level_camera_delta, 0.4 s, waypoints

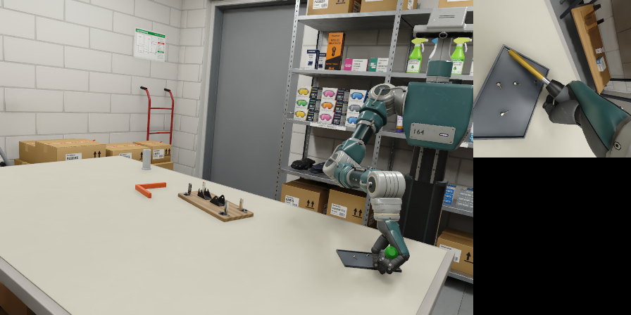R 380 410 838, -51 85 -8, 81 45 -38, 0, tips 35 64 102, 20 38 68, 5 37 68, -9 32 64, -22 31 61. Base. Camera 420, 2 18 98, 100 -9 0

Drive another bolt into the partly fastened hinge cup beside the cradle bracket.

R512505495489489476501t499500499i502509489m500505488r499509490l500509489 B500500500
